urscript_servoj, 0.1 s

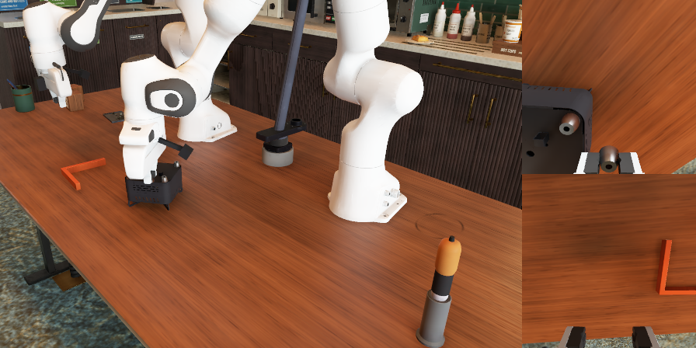R joints 7 -3 -22 146 -1 40 -9, 488 -469 945, -5 1 -100, 7 100 1, 40. L joints 4 20 31 132 -20 32 4, 479 45 874, 0 0 -100, 74 67 0, 16. Camera 975 980 1368, -61 -66 -43, -74 67 1
servoj([0.1283, -0.0485, -0.3822, 2.5424, -0.0251, 0.6916, -0.1625]) # right
rq_move(127) # right
servoj([0.0718, 0.3546, 0.5481, 2.3053, -0.3562, 0.5565, 0.0657]) # left
rq_move(204) # left

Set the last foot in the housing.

servoj([0.0684, -0.0577, -0.4376, 2.5647, -0.0479, 0.6980, -0.2337]) # right
servoj([0.1409, 0.3695, 0.5773, 2.2547, -0.3603, 0.6003, 0.0966]) # left
rq_move(222) # left
